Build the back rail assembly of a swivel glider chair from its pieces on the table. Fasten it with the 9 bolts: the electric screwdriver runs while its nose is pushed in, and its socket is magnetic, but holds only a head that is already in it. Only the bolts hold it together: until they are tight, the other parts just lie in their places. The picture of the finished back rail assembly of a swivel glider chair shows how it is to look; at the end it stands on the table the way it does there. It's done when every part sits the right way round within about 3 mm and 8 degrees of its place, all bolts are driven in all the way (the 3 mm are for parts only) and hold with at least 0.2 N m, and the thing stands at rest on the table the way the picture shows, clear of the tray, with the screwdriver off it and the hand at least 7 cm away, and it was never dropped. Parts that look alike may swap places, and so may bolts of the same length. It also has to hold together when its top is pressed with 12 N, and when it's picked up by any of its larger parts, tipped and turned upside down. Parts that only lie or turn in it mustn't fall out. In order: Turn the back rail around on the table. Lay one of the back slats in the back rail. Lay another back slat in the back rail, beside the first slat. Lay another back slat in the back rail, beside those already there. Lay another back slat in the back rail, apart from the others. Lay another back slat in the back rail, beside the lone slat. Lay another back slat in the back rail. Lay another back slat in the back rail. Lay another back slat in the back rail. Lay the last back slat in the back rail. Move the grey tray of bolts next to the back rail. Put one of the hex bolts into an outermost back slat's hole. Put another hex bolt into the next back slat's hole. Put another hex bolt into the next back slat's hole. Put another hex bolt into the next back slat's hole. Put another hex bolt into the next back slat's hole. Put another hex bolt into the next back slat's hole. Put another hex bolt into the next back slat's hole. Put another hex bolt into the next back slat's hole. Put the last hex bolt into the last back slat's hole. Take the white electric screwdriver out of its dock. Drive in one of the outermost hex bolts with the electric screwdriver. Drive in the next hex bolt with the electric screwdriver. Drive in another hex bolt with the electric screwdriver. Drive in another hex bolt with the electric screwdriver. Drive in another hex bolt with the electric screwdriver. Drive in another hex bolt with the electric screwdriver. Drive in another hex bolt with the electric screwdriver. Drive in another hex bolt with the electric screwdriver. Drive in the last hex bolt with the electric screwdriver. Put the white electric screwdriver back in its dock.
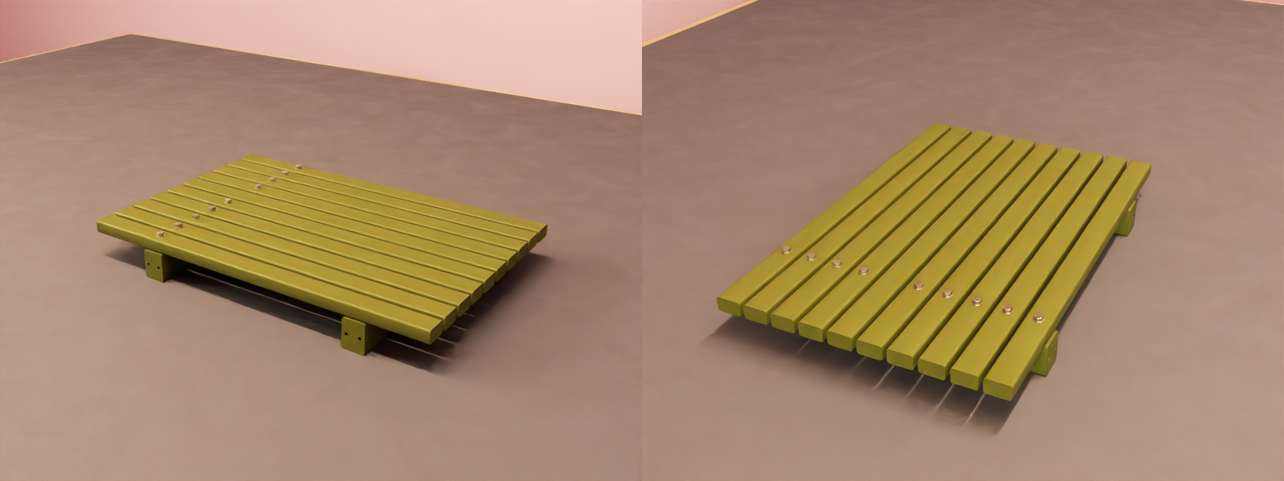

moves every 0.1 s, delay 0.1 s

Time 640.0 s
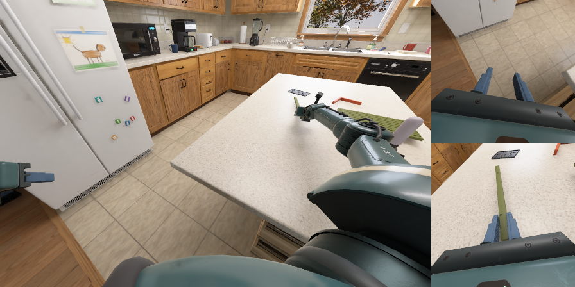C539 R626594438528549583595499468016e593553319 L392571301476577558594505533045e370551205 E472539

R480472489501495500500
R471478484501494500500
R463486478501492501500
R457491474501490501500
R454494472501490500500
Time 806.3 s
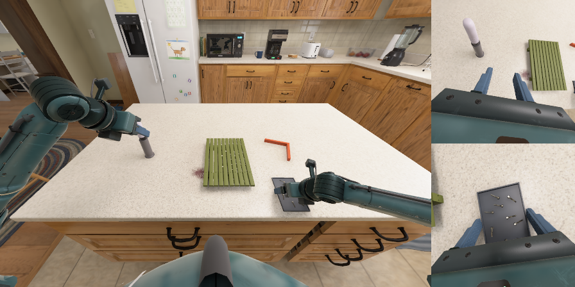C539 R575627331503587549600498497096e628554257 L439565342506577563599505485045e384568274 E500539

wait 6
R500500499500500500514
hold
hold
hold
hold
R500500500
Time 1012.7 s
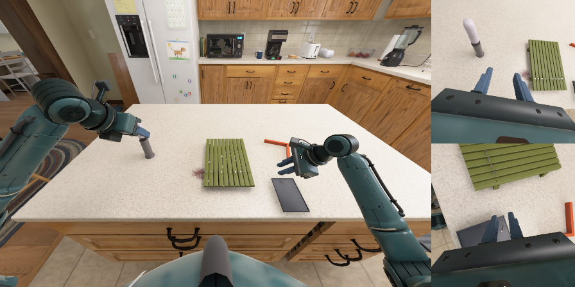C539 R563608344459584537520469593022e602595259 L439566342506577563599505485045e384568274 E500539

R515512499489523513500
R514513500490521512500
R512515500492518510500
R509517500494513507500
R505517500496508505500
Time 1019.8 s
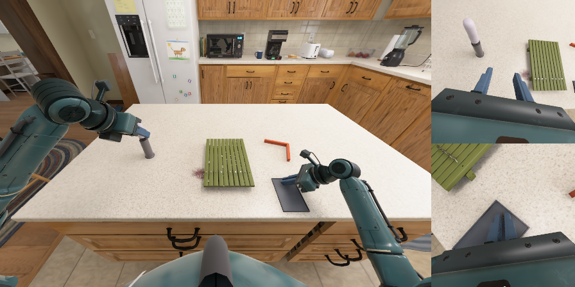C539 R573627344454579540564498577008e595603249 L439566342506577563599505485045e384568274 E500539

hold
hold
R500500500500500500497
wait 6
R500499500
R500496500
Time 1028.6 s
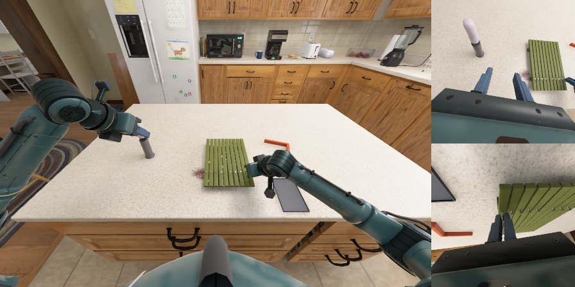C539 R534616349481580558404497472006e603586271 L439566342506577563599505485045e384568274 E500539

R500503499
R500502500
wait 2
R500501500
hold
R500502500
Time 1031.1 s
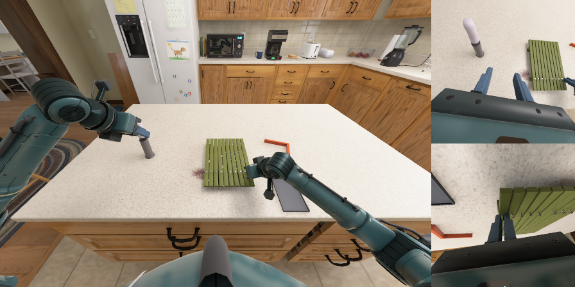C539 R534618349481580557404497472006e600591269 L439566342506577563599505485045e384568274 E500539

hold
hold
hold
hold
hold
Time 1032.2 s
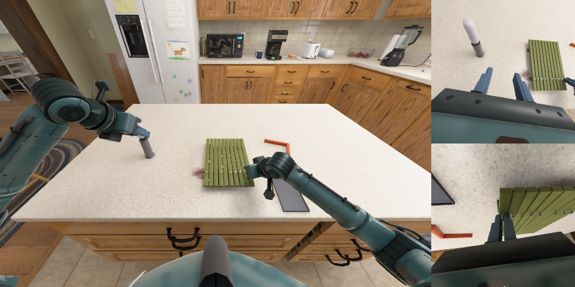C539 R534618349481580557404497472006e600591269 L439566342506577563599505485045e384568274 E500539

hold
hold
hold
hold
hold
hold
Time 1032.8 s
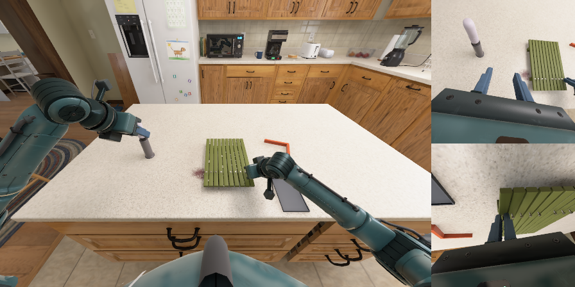C539 R534618349481580557404497472006e600591269 L439566342506577563599505485045e384568274 E500539

hold
hold
R500499501
hold
R500498501
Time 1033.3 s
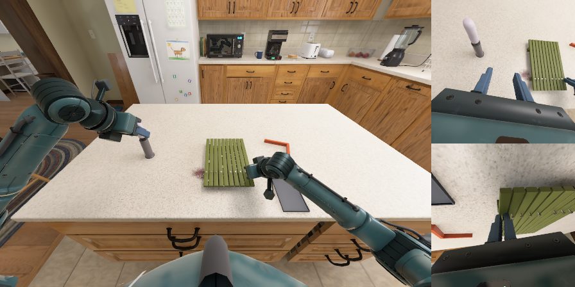C539 R534618349481580557404497472006e600591269 L439566342506577563599505485045e384568274 E500539

R500498501
R500498500500500500504
R500498500
hold
R500499500
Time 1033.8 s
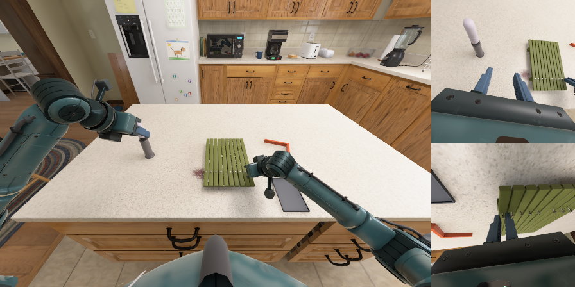C539 R534617349481580557404497472010e600591269 L439566342506577563599505485045e384568274 E500539

R500498500
R500497500
R500495499
R500490498
R501486498
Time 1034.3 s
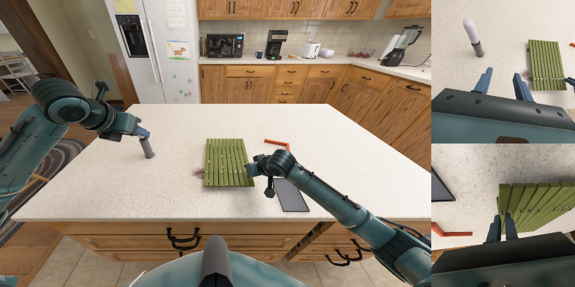C539 R534615349481580557404497472010e600591270 L439566342506577563599505485045e384568274 E500539

R502480497500500499500
R502476496500499499505
R502475496501496497500
R504476497502492494518
R505479498503487490500
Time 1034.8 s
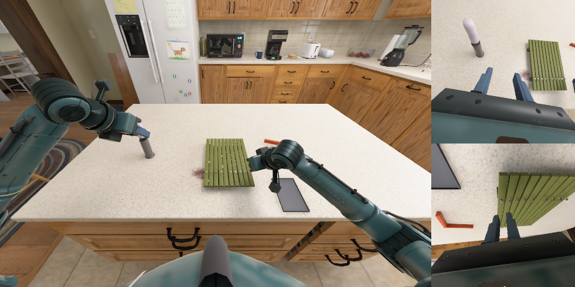C539 R535603347482580557405501468019e602586273 L439566342506577563599505485045e384568274 E500539

R506483499504483487520
R507486499504480485500
R508488499504478484507
R509488499505478484500
R508489499505478483500
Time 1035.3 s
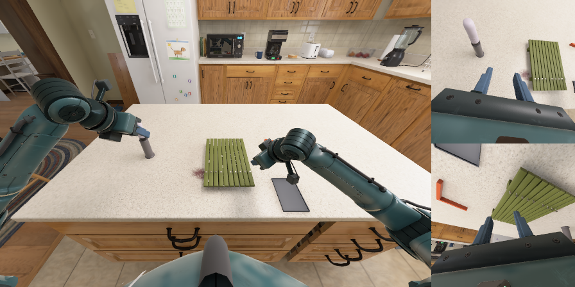C539 R539596346483580557422524442045e607579275 L439566342506577563599505485045e384568274 E500539

R508489499505478483500
R508489499504477483500
R508489499504477483500
R507489500505478483500
R507489499505478483500
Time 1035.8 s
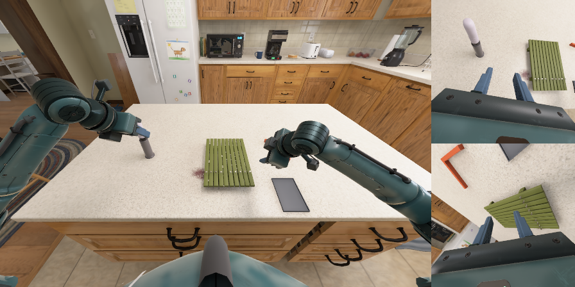C539 R544591344484581557463549421045e613570275 L439566342506577563599505485045e384568274 E500539

R508488499504478483500
R508489499504478483500
R508489500504478483500
R507488500505478482500
R507488499505478482500
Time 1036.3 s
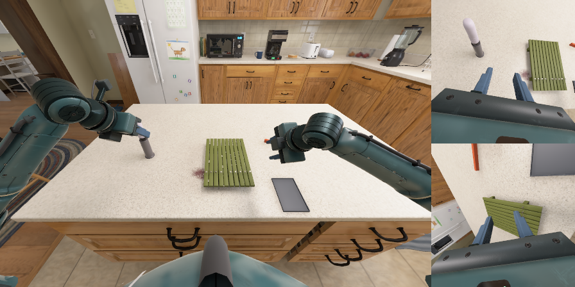C539 R549585344486581557514559421045e617562274 L439566342506577563599505485045e384568274 E500539

R508489498504478483500
R509489499504478483500
R508489500504478482500
R508488499504478482500
R508488499504478482500
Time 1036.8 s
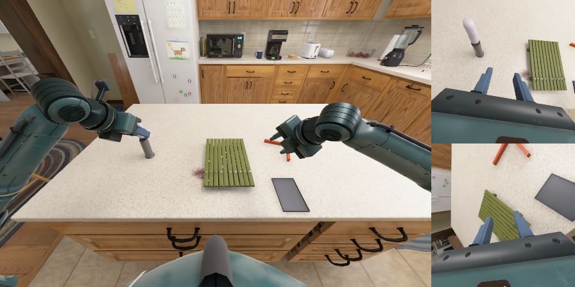C539 R555579344489580559562552441045e621556272 L439566342506577563599505485045e384568274 E500539

R508489500504478482500
R508489500504478482500
R508488500504478482500
R508489499504478482500
R508490500504479483500
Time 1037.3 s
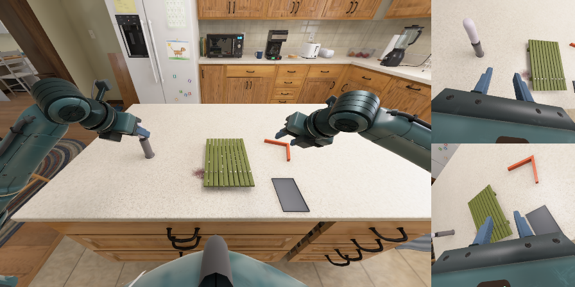C539 R560572344491579561593528477045e624550270 L439566342506577563599505485045e384568274 E500539

R507491500503481484500
R506491500503483486500
R505493499502487489500
R503495499502492493500
R501498500501496497500
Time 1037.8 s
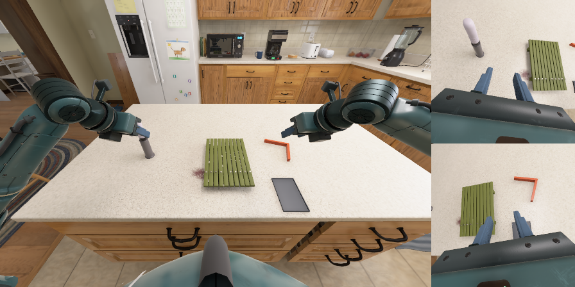C539 R564566345493578563599501510045e625547267 L439566342506577563599505485045e384568274 E500539

hold
R500500500500500500500
R500500500
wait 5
R500499500 L500499500
R500494500e501492499 L500494500e500494500
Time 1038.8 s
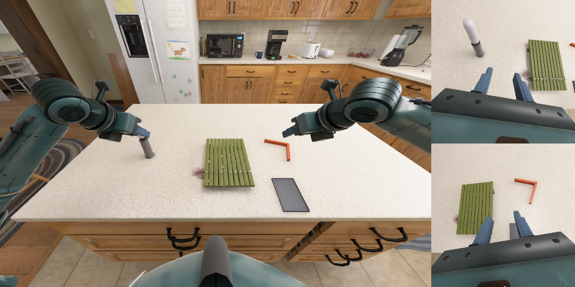C539 R564566345493577563599498514045e626547267 L439566342506577563599505485045e384568274 E500539

R500487500e501484499 L500487500e500486499
R500480500e501478499 L500480500e500479499
R500475499e500474499 L500475500e500474499
R500470500e500470499 L500471500e500470500
R500468500e500468500 L500468500e500467499
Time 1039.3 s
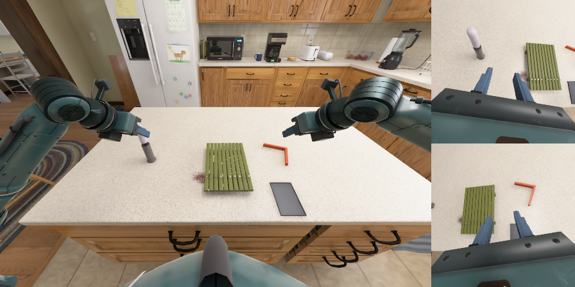C539 R564565345492577563599498514045e626547267 L439565342506577563599505485045e384569274 E500539

R501468500e500468499 L500468500e501467498
R501471500e500470499 L500470500e502469497
R500474500e499473499 L500474500e503473496
R500480500e499479499 L500480500e504479495
R500486500 L500487500e504486495
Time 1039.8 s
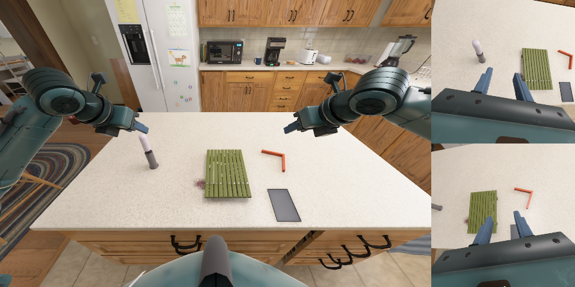C539 R564562345493577563599498514045e626543267 L439562342506577564599505485045e383565275 E500539

Re499495499 L500494500
Le502498497
hold
hold
hold
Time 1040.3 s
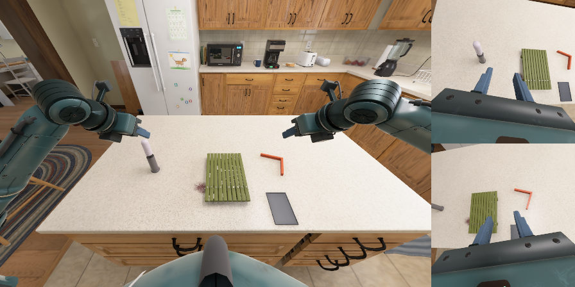C539 R564566345493577563599498514045e626546266 L439566342506577563599505485045e384568273 E500539

hold
hold
B500503506
B500510516
B500517529
B499524540
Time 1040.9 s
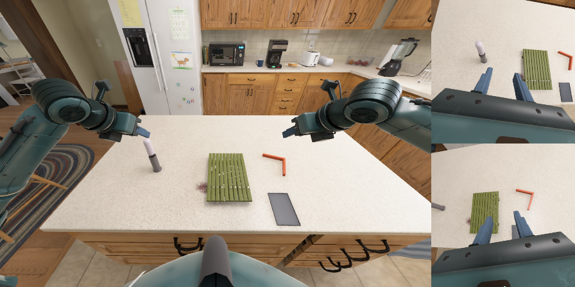C539 R564566345492577563599499514045e625546267 L439566342506577563599505485045e383568274 E500539

B499529548
B499532553
B499533556
B498533556
B498530552
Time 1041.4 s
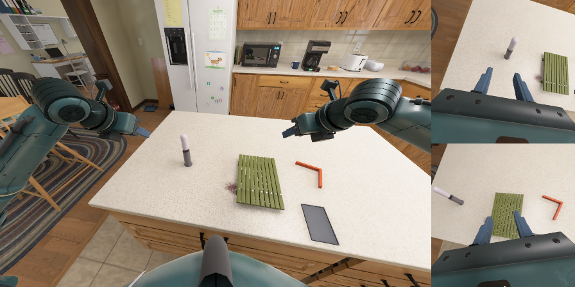C539 R564566345493577563599498514045e626546267 L439566342506577563599505485045e384568273 E500539

B499526545
B500520535
B500514523
R501500500 B500507511
B502504509
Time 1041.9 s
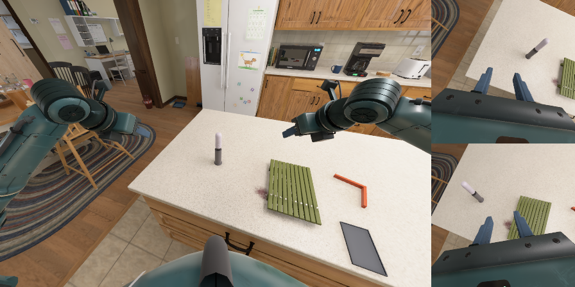C539 R564566345493577563599498514045e626546267 L439566342506577563599505484045e385568273 E500539

B508509520
B514518538
B519526553
B523531563
B524533567
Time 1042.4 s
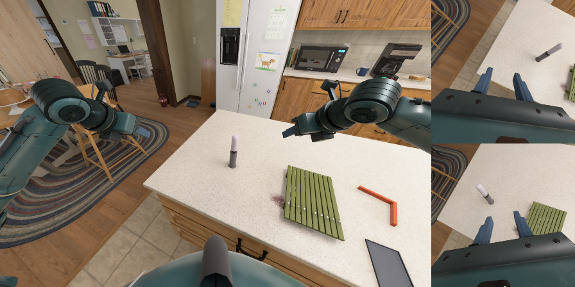C539 R564566345492577563599499514045e626546267 L439566342506577563599505485045e384568273 E500539

B523532566
B521529560
B517523548
B512516533
B506507516
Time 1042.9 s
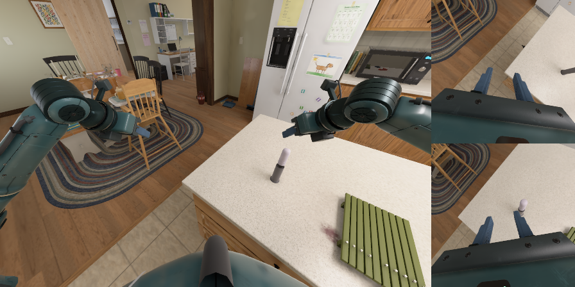C539 R564566345493578563599498514045e626546266 L439566342506577563599505485045e385568273 E500539

hold
hold
hold
hold
hold
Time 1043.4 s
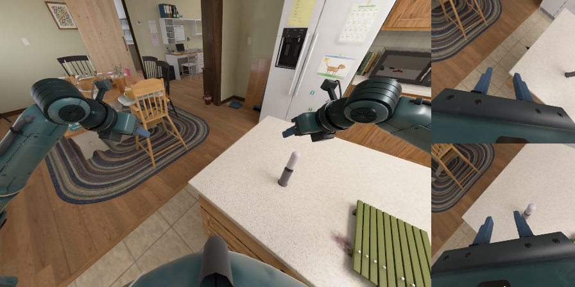C539 R564566345493577563599498514045e625546267 L439566342506577563599505485045e384568274 E500539

hold
hold
hold
hold
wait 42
R501501501499502501500
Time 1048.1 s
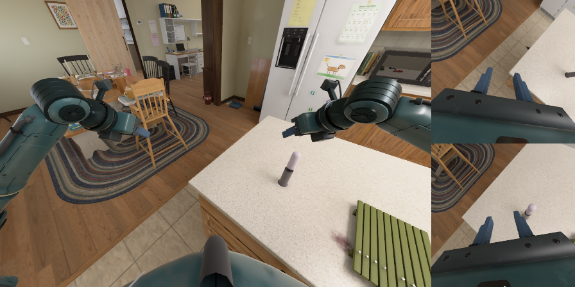C539 R564566345493577563599498514045e626546267 L439566342506577563599505485045e384568274 E500539

R502502502498505503509
R504504503496510505500
R506507504494514507516
R508510506493519510500
R510511507492522512507
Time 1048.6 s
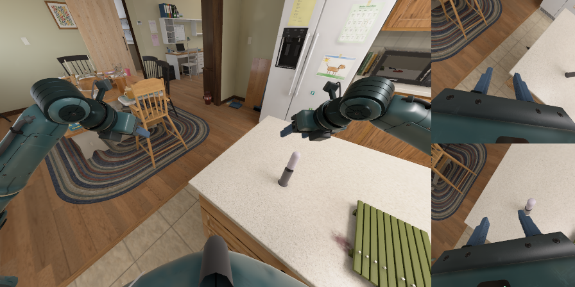C539 R566568346496581558600508497063e625547269 L439566342506577563599505485045e384568274 E500539

R510511507491524513500
R510511506490524513500
R510511506490525512500
R510511506491525512500
R510512506492525511500
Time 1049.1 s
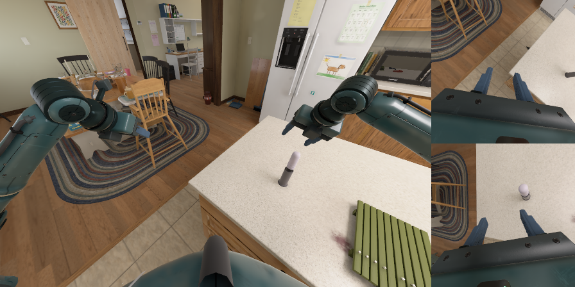C539 R571575348499589545583525451070e622549273 L439566342506577563599505485045e384568274 E500539

R511512506492525510500
R511512507492526509500
R509511507492526508500
R509510507492526508500
R510510507492527508500
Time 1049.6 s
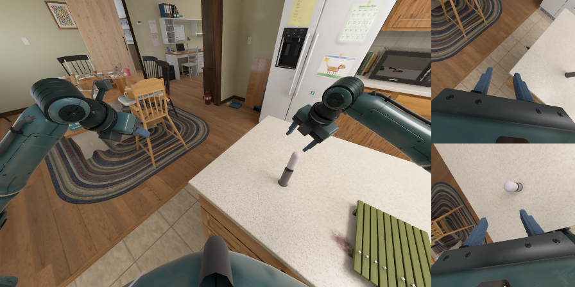C539 R575581351500595531546527415070e619552277 L439566342506577563599505485045e384568274 E500539

R510511507492527507500
R509511507492527507500
R510511507492527506500
R511511507493527505500
R511511507493528504500e492500509
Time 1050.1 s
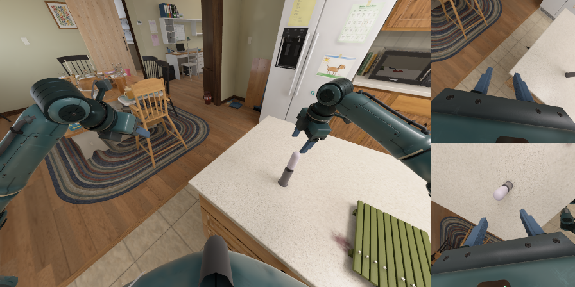C539 R580587354499599516495516401070e614554282 L439566342506577563599505485045e384568274 E500539

R510511507493528503500
R509510507494528502500
R509510507494528502500
R509510506494526503500
R508509505494522502500
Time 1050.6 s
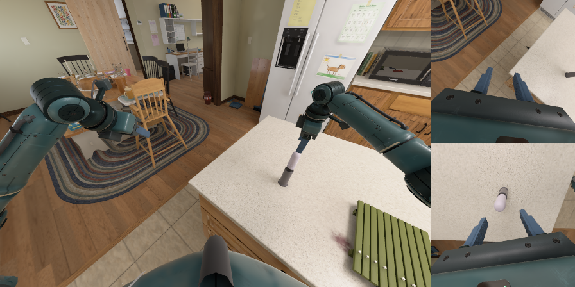C539 R584593358498600503442501419070e608555288 L439566342506577563599505485045e384568274 E500539

R506506504496517501500
R503504503498511501500
R502502502499506501500
hold
hold
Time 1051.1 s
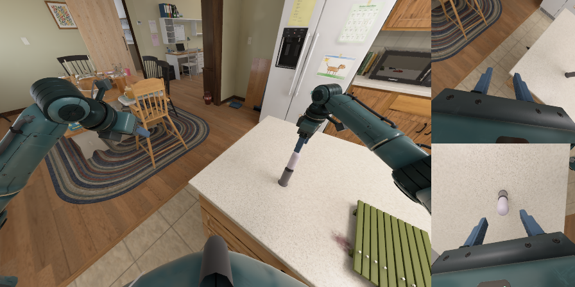C539 R586595360496600499427496431070e605555290 L439566342506577563599505485045e384568274 E500539

hold
hold
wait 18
R500502500500500500503
R500505500
R500510500500500500491
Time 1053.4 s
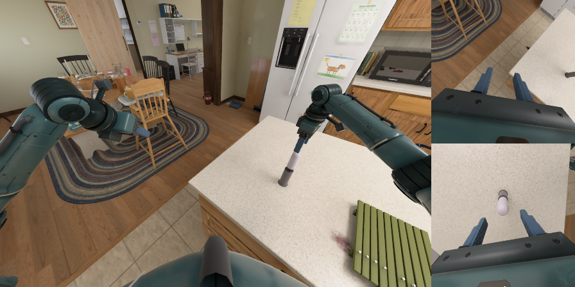C539 R586595360496600499428497431073e605555290 L439566342506577563599505485045e384568274 E500539

R500514501
R501517501
R501517501
R500516501
R499516500
